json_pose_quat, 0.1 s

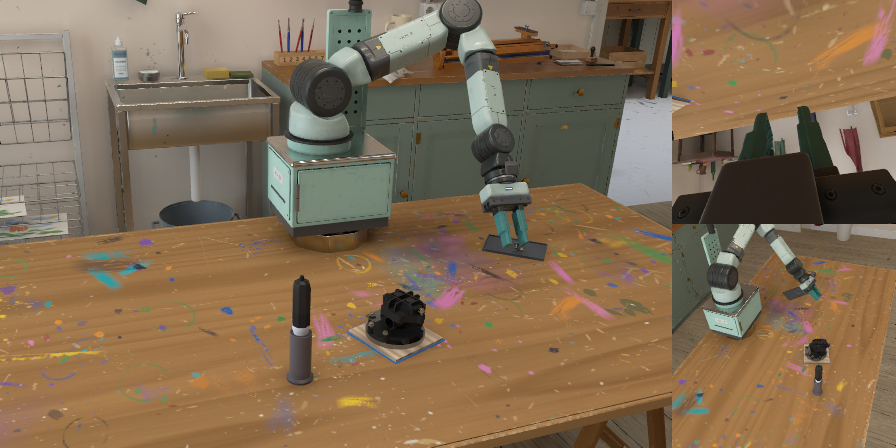R 395 275 128, 67 -7 -74, 11 99 0, 28. Camera 1626 -619 775, -86 34 -39, 35 94 4
{"arm": {"position": [0.395, 0.275, 0.128], "rotation": [0.363, 0.051, 0.930, -0.018], "gripper": 0.028}}

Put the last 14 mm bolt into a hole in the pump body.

{"arm": {"position": [0.358, 0.311, 0.120], "rotation": [0.410, 0.097, 0.906, -0.044], "gripper": 0.033}}
